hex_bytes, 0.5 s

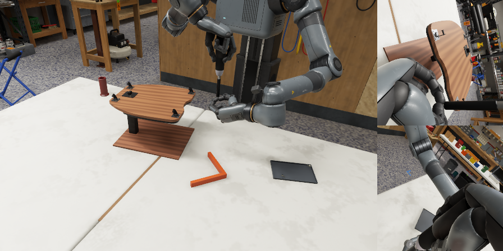R 110 274 850, 11 99 0, 97 -11 -21, 19, tips 10 28 123, 25 65 123, 6 63 124, -14 43 57. L 114 429 856, -32 -8 94, 81 -54 23, 0, tips 17 -40 107, 24 -51 109, 6 -44 66, -13 -42 59. Base. Camera 1406, 1 54 84, 100 -2 0

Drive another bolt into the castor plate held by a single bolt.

8008018007F981D687F45800800800800800800800800800800800800800800800800800800FFF800800800800800800800800800800800800800800800
